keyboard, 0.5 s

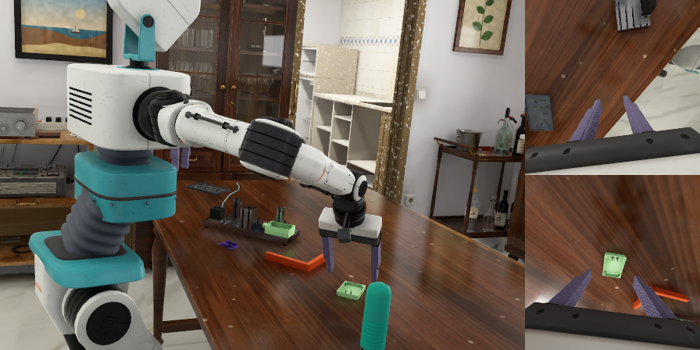R 243 472 1200, 20 88 43, -92 1 40, 94. L -253 385 1827, 0 100 0, -43 0 -90, 49. Base. Camera 1292, 2 21 98, 100 -7 0

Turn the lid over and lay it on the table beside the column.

R> d2 f12 w5 x30
